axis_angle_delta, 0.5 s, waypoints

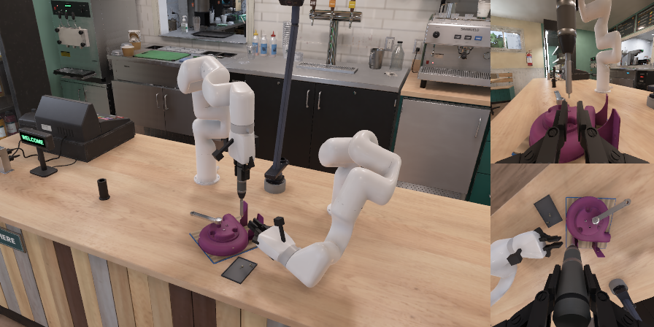R 465 53 321, 0 0 -100, -53 -85 1, 32. L 481 115 125, -33 -91 24, -94 34 -2, 13. Camera 1584 590 962, -81 -38 -44, -43 90 0

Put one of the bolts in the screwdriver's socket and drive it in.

right position: 3.9 -9.4 -3.7; rotation: 0.93 -0.33 -0.17 0.5; gripper: 0.1
left position: 1.7 -0.3 -0.5; rotation: 0.50 -0.86 0.15 23.0; gripper: 1.0
